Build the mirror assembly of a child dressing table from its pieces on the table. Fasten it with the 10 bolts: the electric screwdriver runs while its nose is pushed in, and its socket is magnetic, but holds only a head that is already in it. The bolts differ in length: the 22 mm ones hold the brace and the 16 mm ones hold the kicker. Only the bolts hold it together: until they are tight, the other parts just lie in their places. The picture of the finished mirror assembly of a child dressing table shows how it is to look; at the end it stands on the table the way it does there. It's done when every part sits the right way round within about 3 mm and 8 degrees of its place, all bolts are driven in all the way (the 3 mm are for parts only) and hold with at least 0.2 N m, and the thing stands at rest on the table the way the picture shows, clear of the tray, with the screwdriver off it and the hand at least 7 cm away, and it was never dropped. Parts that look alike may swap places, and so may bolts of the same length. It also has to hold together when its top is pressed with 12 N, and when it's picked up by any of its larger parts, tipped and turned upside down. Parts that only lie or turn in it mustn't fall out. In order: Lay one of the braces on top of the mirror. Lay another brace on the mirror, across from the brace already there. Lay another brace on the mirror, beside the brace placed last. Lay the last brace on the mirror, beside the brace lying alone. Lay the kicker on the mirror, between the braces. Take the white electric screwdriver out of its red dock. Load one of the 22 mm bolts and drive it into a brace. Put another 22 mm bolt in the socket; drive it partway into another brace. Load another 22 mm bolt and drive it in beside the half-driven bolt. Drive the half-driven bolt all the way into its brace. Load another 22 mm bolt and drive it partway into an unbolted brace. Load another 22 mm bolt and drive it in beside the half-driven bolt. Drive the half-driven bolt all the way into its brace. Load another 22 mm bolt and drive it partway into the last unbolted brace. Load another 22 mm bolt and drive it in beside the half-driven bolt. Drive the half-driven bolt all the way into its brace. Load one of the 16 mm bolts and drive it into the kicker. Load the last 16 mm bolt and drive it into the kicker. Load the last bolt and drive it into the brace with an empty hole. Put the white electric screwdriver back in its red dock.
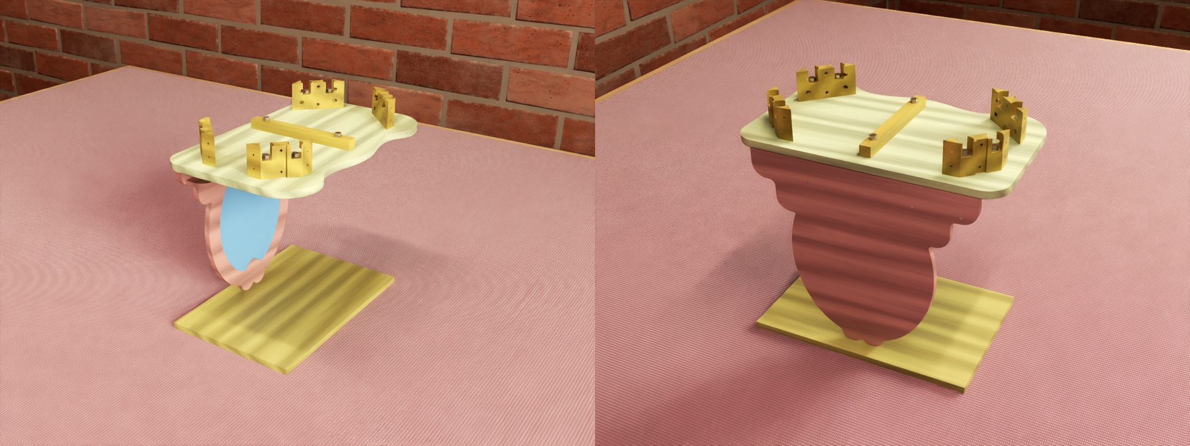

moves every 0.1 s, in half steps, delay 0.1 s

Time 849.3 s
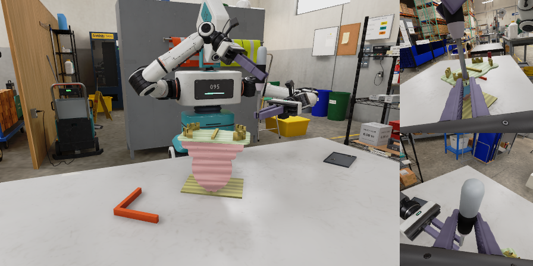C516 R554513472574556463454502411032e444520495 L550548476421512440440502580014e639546581

hold
hold
hold
R498496500 L503500504
R498496498 L505500505500500500496
R493494497 L510500508
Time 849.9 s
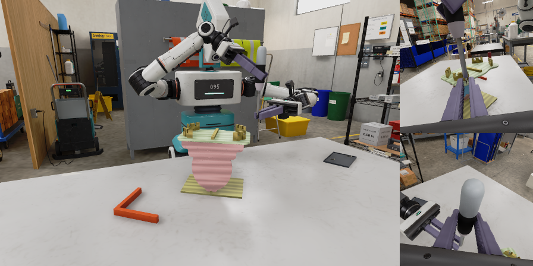C516 R553513472574556463454503411032e444520495 L550548476421512440440502580011e639546581

R491494494 L512500510
R477492488 L510498508
R460492484500502500500 L505498503502500498500
R438494476500506500500 L487496488505500493500
R422494469500510498500 L465492468508500488500e488448451
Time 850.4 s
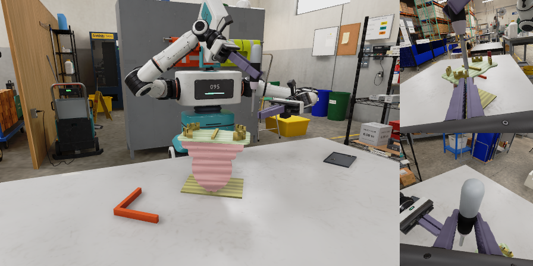C516 R546511469574556462453502412032e440520495 L552548477421513440440502580003e639546584

R411498463500516500500 L445490452511500485500
R407500463500522500500 L431488442513500483500
R414506466500524500500 L429490439515500481500
R423510471500522500500 L431490438513498481500
R440518477500518500500 L431492438513498481500
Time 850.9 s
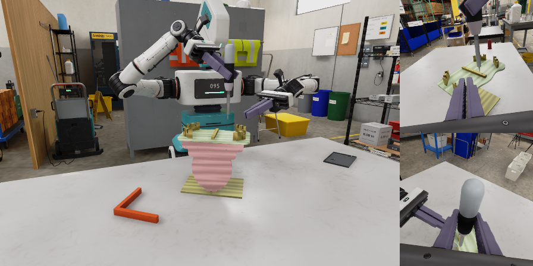C516 R523512459566555449438503422032e423523499 L536545463424531444441501581003e631528564

R463524487500512500500 L430492436513498483500
R480526494 L433494440513498483500
R491522498 L441502449511498485500
R498512500 L456516462508500488500
R500506502 L475534478
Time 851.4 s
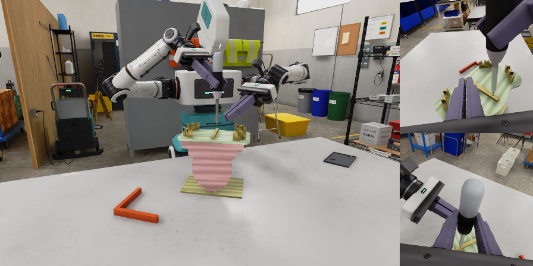C516 R515518456562555444432503427032e415527502 L518544447430549448441501581003e609514544

L492544489
L499544496500498500500
L500536500
L500526500
L500518502
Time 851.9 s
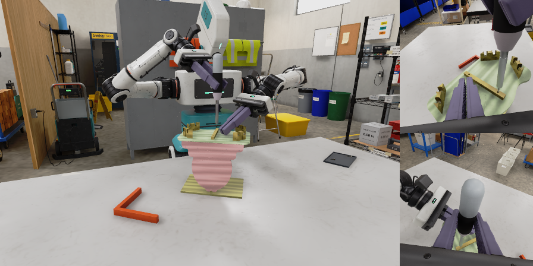C516 R515519456562555445432503426032e415527502 L516555445431551448441501580003e605518540

L498512500
L498512500
L500512500
hold
hold
hold
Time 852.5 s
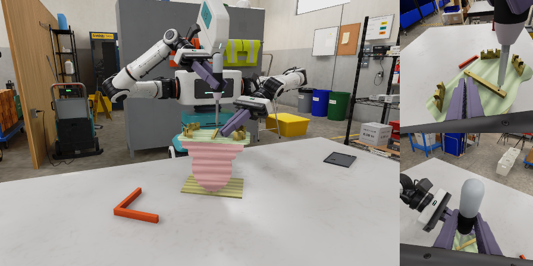C516 R515519456562555444432503426032e415527502 L516556444431549448440501580003e605519540

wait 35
R500500498
R500502498
R499504496
hold
R498504498
R498504500
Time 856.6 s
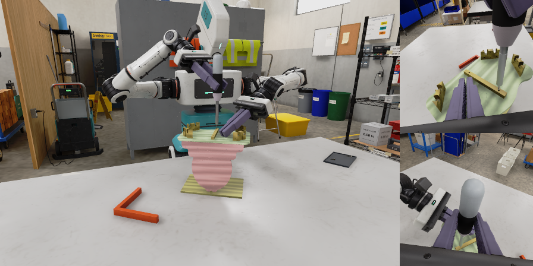C516 R515520456562555444432503426032e415528502 L516556444431549448440501580003e606519540

R500504500
R500506500
hold
hold
hold
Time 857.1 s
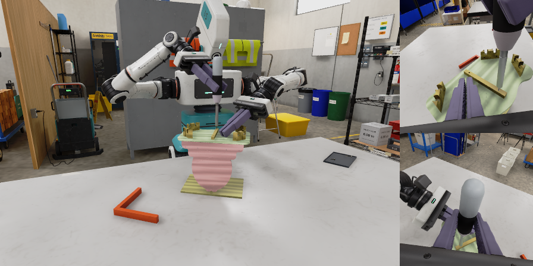C516 R515521456562555444432503426032e414528502 L516556444431549448440501580003e606519540

hold
hold
hold
hold
hold
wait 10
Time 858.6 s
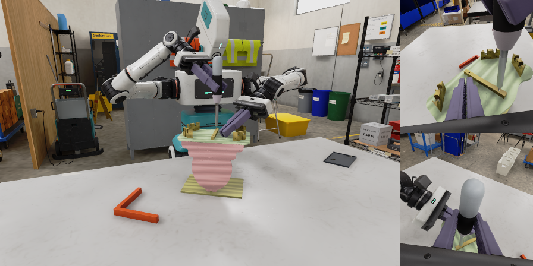C516 R515521456562555444432503426032e414528502 L516556444431549448440501580003e606519540

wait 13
R500500500
R500502500
R500504500
R500506500
R500506500
hold
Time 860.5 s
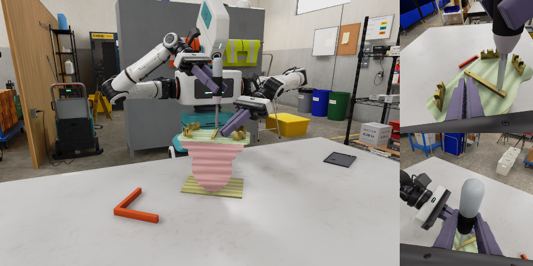C516 R515522456562555444432503427032e414529502 L516556444431549448440501580003e606519540

R500500500
R502500498
R502500500
hold
R500500502
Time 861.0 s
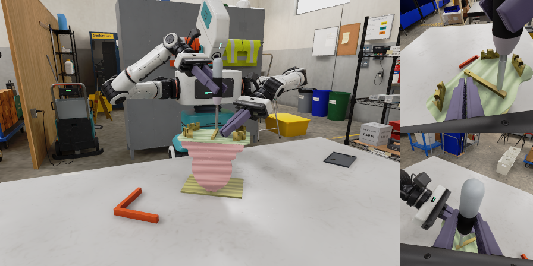C516 R515523456562555444432502427032e414529502 L516556444431549448440501580003e605519540

R498500502
R498500500
R500500498
hold
hold
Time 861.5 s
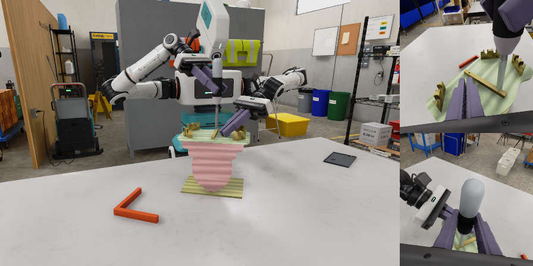C516 R515523456562555444432502426032e413529502 L516556444431549448440501580003e606519540

hold
hold
hold
hold
hold
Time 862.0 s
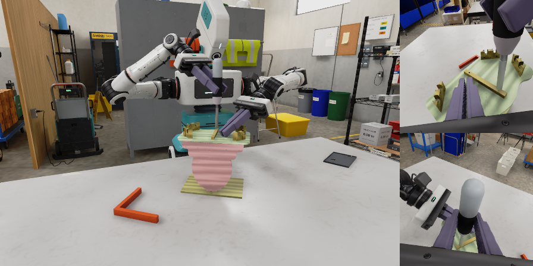C516 R515523456562555444432502426032e414529502 L516556444431549448440501580003e605519540

hold
hold
hold
hold
hold
hold
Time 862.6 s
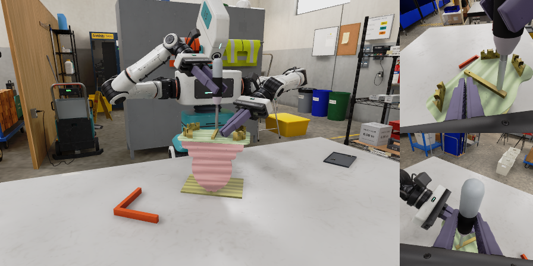C516 R515523456562555444432502426032e414529502 L516556444431549448440501580003e606519540

hold
hold
hold
hold
hold
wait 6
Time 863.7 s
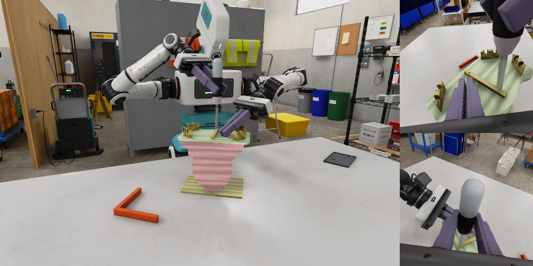C516 R515523456562555444432502426032e414529502 L516556444431549448440501580003e606519540

hold
hold
hold
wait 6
R500498500
R500494500
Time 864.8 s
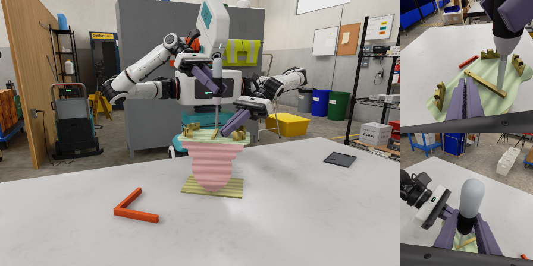C516 R515523456562555444432502426032e414529502 L516556444431549448440501580003e606519540

hold
R498494500
R498498500
R498500500
R500504500
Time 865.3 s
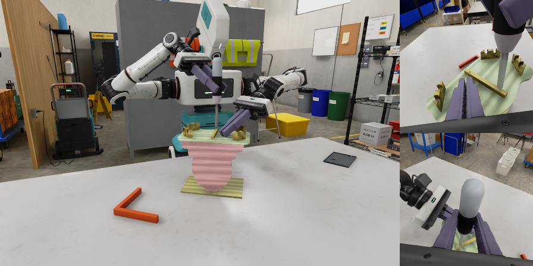C516 R515522456562555444432502426032e414529502 L516556444431549448440501580003e606519540

R500504498
hold
R502500498
R502500500
R500500502
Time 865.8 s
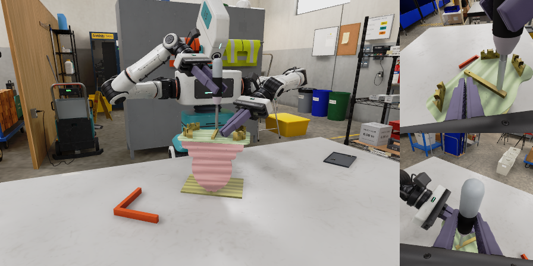C516 R515523456562555445432503426032e414529502 L516556444431549448440501580003e606519540

R498500502
R496500501
R498500498
hold
hold
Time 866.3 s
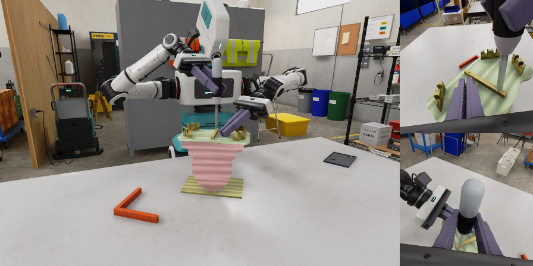C516 R515522456563555444432503426032e413529503 L516556444431549448440501580003e606519540

R500500500
hold
hold
hold
hold
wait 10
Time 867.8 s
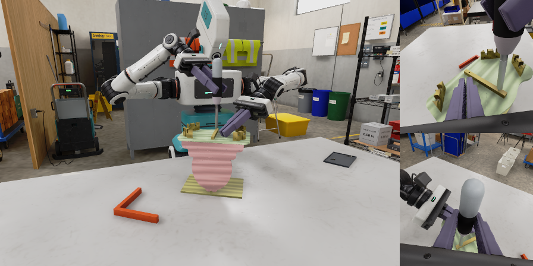C516 R515522456562555444432503426032e413529502 L516556444431549448440501580003e606519540

hold
hold
hold
hold
hold
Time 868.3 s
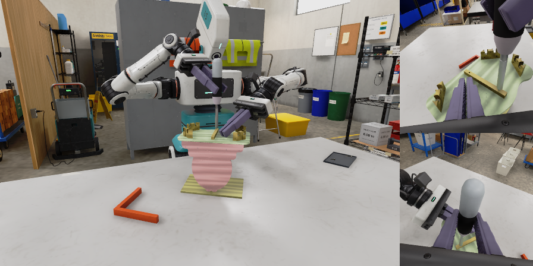C516 R515522456562555444432503426032e413529502 L516556444431549448440501580003e606519540

hold
hold
hold
hold
hold
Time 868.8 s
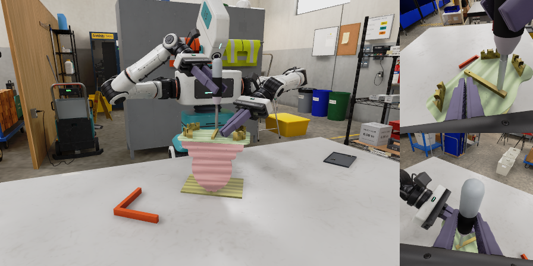C516 R515522456562555444432503426032e413529502 L516556444431549448440501580003e606519540

hold
hold
hold
R500502500
R500508500
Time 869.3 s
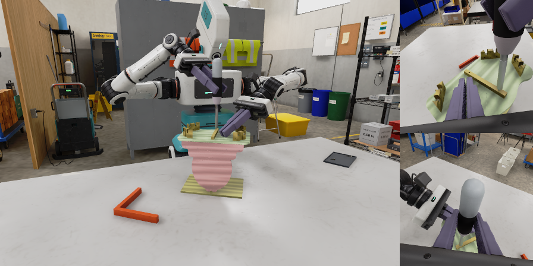C516 R515522456562555444432503426032e413529502 L516556444431549448440501580003e606519540

R500514500
R500518500
R500518498
hold
R500516498
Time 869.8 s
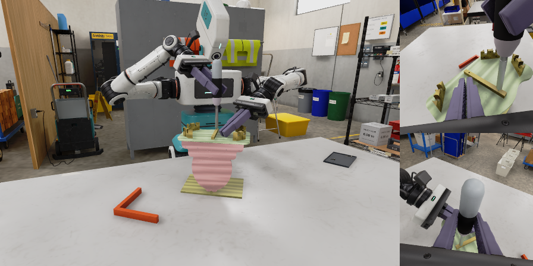C516 R515523457563554444432502426032e413530503 L516556445431549447440501580003e605519540

hold
hold
R502516498
hold
hold
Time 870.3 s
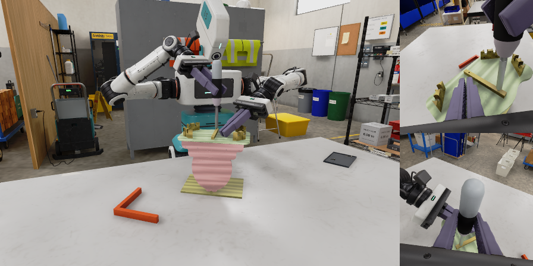C516 R515524457563554444432502426032e412530503 L516556445431549447440501580003e605519540

R500516498
hold
R500518498
hold
R502516498
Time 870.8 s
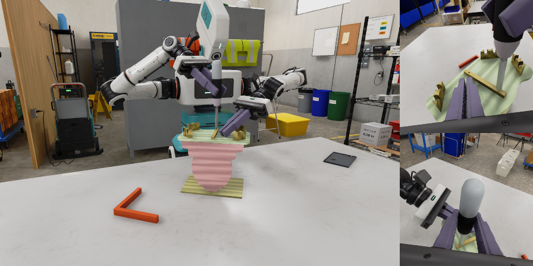C516 R515524457563554444432502426032e412531503 L516556445431549448440501580003e605519540

hold
hold
R500516498
hold
hold
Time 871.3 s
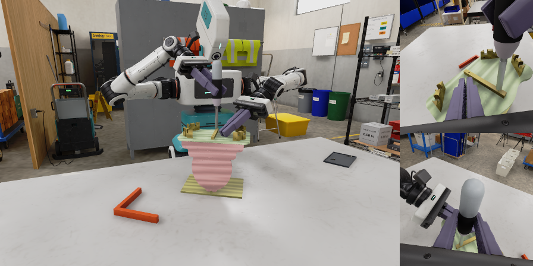C516 R515524457563554444432502426032e412531503 L516556445431549448440501580003e605519540

R502518498
hold
R502516498
hold
R500516498
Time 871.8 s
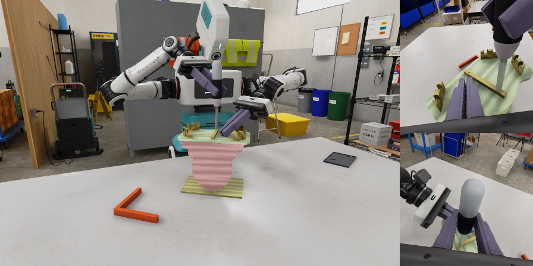C516 R515524457563554444432502426032e412531503 L516556445431549448440501580003e605519540

hold
hold
R502516498
hold
hold
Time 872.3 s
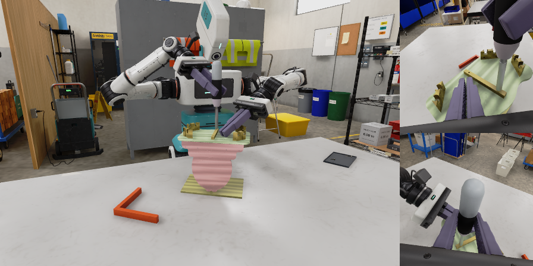C516 R515524457563554444432502426032e412531503 L516556445431549448440501580003e605519540

R500516498
hold
hold
R502516498
hold
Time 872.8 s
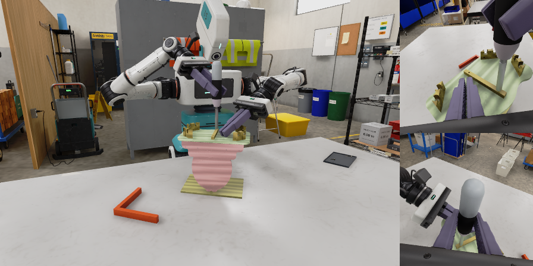C516 R515525457563554444432502426032e412531503 L516556445431549448440501580003e605519540

R500518498
hold
hold
R502516498
hold
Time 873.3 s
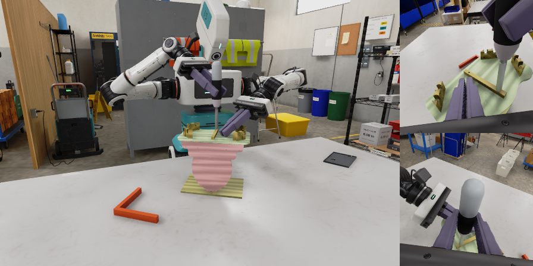C516 R515525457563553444432502426032e412531503 L516556445431549448440501580003e605519540

hold
R500518498
hold
hold
R502516498
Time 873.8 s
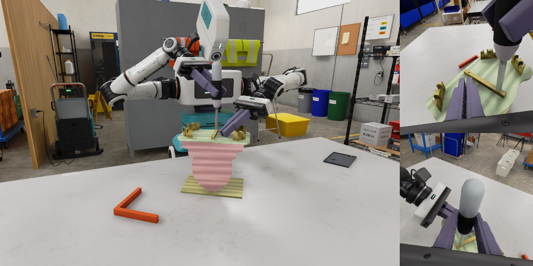C516 R515525457563553444432502426032e412531503 L516556445431549448440501580003e605519540

hold
hold
R499516496
R500518498
hold
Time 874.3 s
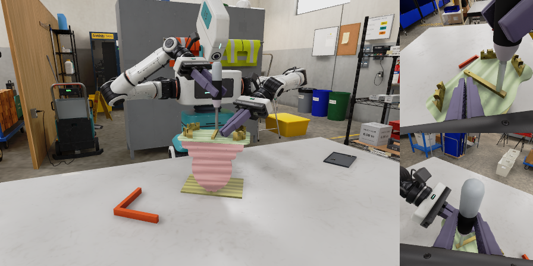C516 R515525457563554444432502426032e412531503 L516556445431549448440501580003e605519540

hold
hold
hold
hold
R502520498
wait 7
Re544566477
hold
R499520496
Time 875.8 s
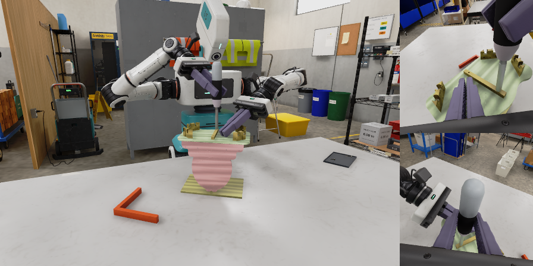C516 R515525457563553443432501426032e416536501 L516556445431549447440502580003e605520540

R499518496
hold
hold
hold
hold
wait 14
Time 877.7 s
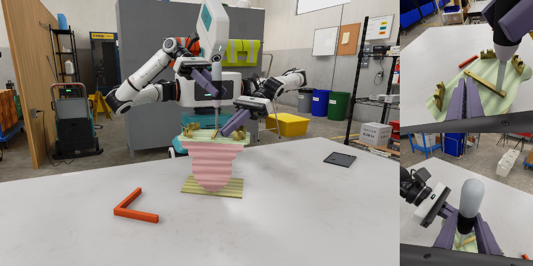C516 R515525457563554444432502426032e417539500 L516556445431549448440501580003e605520541

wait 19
R502514498
R502508498
R502500498
R500494500
R500484500
R500468500
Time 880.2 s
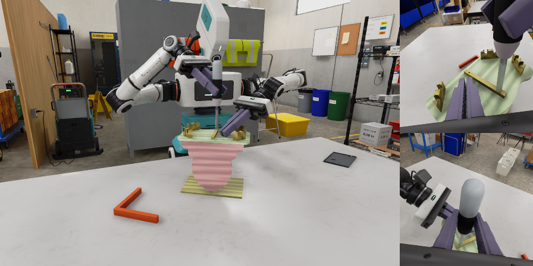C516 R515524456562555444432502426032e418538500 L516556444431549448440501580003e605520541

R498448502 L498506502
R500440500 L500498500502500498507
R500438498 L500476500
R502444500 L502450502502500500500
R500462502 L514444507506498499500
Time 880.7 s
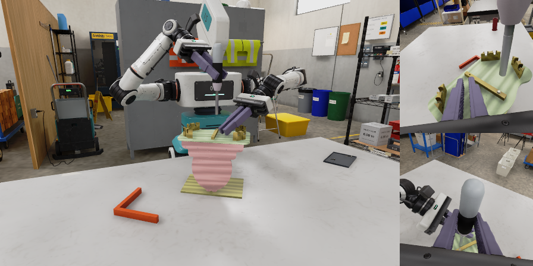C516 R515510456562555445433503426032e424529498 L516552444431551448440501580010e605519541

R500480500 L529452515512492500500
L554472526518486500500
L573492540527482501500
L587504546533480500500
L589508547535478499500
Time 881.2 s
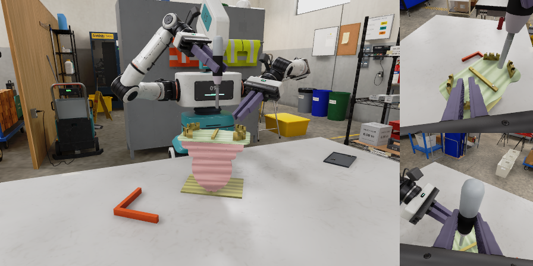C516 R515506456562555445432502426032e425526498 L530544451437559450431488572010e610509548

L591508547535478499500
L593504547535478499500e527474544
L591502547535478499500
L589502547535478499500
L591504547532476498500
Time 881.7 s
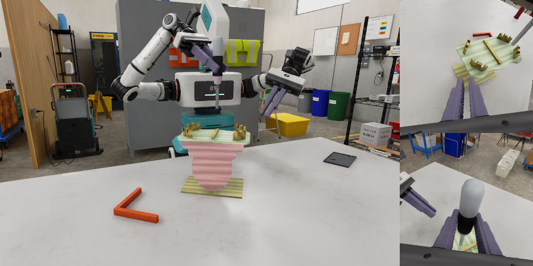C516 R515506456562555445432502426032e425526498 L554545464447574459418468548010e619502560

L593504549532474496500
L592506551529472494500e513480536
L587510550529472494500
L585522548529470494500
L582538545527470493500
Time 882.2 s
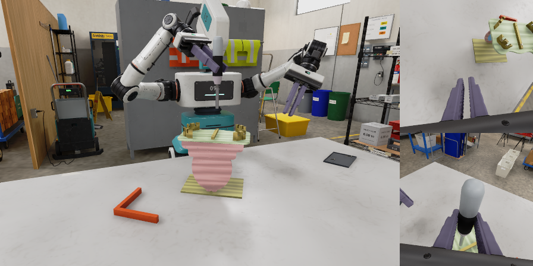C516 R515506456562555445432502426032e425526498 L579546478459586469409461515010e624499570

L578550542525470491500
L578558542525468491500
L578562542525468491500
L576564544522468489500e522524518
L576562542520466488500e526532519
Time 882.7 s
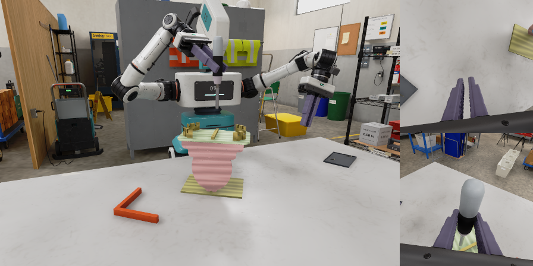C516 R515506456562555445432502426032e426526498 L600561489473594480408469478010e629500577

L574560542518466488500e526536519
L575556540518466486500
L578556542518466486500e515524515
L578554542518466486500e515530513
L576556542516466487500
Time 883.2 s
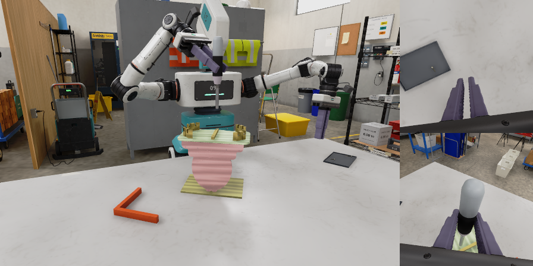C516 R515506456562555445432502426032e425526498 L621578501489599490418486445010e635508582

L566558536514470487500e513532505
L551558529512474489500
L532554518509484494500
L516546507504492497500
L506530501502498498500
